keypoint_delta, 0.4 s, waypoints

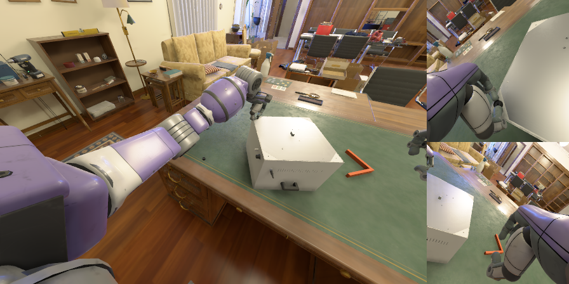R 429 244 188, 10 98 17, 37 -20 91, 15, tips 17 26 107, 17 68 108, 7 43 74, -10 40 66. L 191 368 532, -1 100 0, -68 0 -74, 4, tips 17 -33 106, 19 -59 108, 6 -44 65, -10 -42 57. Base. Head 32 44. Camera 556, 0 69 72, 100 0 0

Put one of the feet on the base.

R500500500498501496502499504t500499500i500499500m500500500r500500500 L500501500497500496503500503t500503500i500497500m500501501r500500500 B500500500
